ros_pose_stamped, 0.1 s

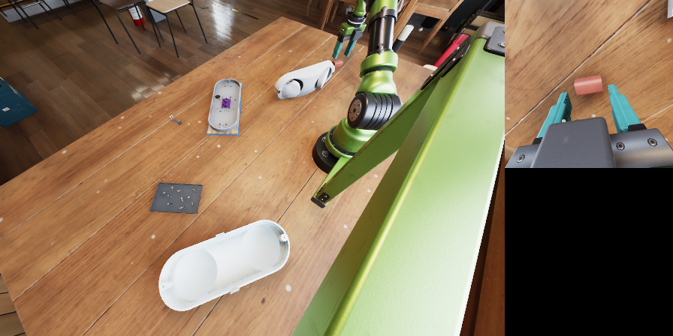R 257 -513 62, 0 -1 -100, 53 85 0, 58. Camera 21 451 527, 30 -36 -88, -77 -64 0
pose: {position: {x: 0.2566, y: -0.5126, z: 0.0619}, orientation: {x: 0.275, y: 0.961, z: -0.003, w: 0.002}}
gripper: {position: 0.0578}

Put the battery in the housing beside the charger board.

pose: {position: {x: 0.2566, y: -0.5126, z: 0.0449}, orientation: {x: 0.275, y: 0.961, z: -0.003, w: 0.002}}
